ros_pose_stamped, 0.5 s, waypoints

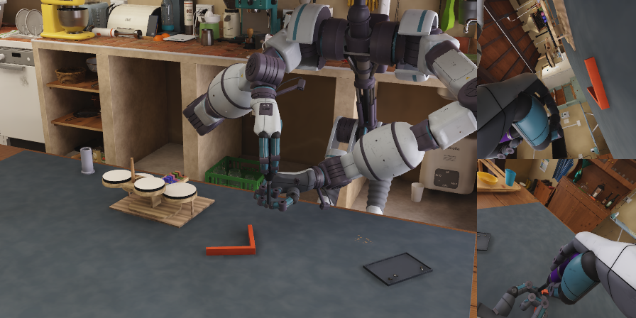R 771 -43 1003, -1 1 -100, 94 34 -1, 25, tips 22 36 153, 33 81 155, 9 82 154. L 776 -43 886, 99 1 -14, -3 99 -16, 0, tips 25 -49 133, 28 -65 135, 9 -55 83. Base. Camera 2017 472 1547, -84 -41 -37, -44 90 0
right_pose: {position: {x: 0.7711, y: -0.0430, z: 1.0027}, orientation: {x: -0.574, y: -0.819, z: -0.002, w: 0.009}}
right_gripper: {position: 0.0247}
right_thumb: {thumb_x: 0.0218, thumb_y: 0.0362, thumb_z: 0.1527}
right_index: {index_x: 0.0334, index_y: 0.0805, index_z: 0.1546}
right_middle: {middle_x: 0.0090, middle_y: 0.0820, middle_z: 0.1538}
left_pose: {position: {x: 0.7756, y: -0.0430, z: 0.8860}, orientation: {x: -0.064, y: 0.751, z: -0.050, w: 0.656}}
left_gripper: {position: 0.0000}
left_thumb: {thumb_x: 0.0253, thumb_y: -0.0495, thumb_z: 0.1332}
left_index: {index_x: 0.0284, index_y: -0.0653, index_z: 0.1352}
left_middle: {middle_x: 0.0090, middle_y: -0.0552, middle_z: 0.0825}
base: {forward: 0.0000, left: 0.0000, turn_left: 0.000}

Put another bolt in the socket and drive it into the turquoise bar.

right_pose: {position: {x: 0.7709, y: -0.0434, z: 1.0006}, orientation: {x: -0.574, y: -0.819, z: -0.002, w: 0.008}}
right_gripper: {position: 0.0101}
right_thumb: {thumb_x: 0.0228, thumb_y: 0.0622, thumb_z: 0.1437}
right_index: {index_x: 0.0316, index_y: 0.0715, index_z: 0.1518}
right_middle: {middle_x: 0.0082, middle_y: 0.0671, middle_z: 0.1478}
left_pose: {position: {x: 0.7752, y: -0.0427, z: 0.8880}, orientation: {x: -0.036, y: 0.751, z: -0.020, w: 0.659}}
left_thumb: {thumb_x: 0.0247, thumb_y: -0.0529, thumb_z: 0.1321}
left_index: {index_x: 0.0288, index_y: -0.0627, index_z: 0.1338}
left_middle: {middle_x: 0.0090, middle_y: -0.0552, middle_z: 0.0824}
base: {forward: 0.0002, left: 0.0000, turn_left: 0.000}
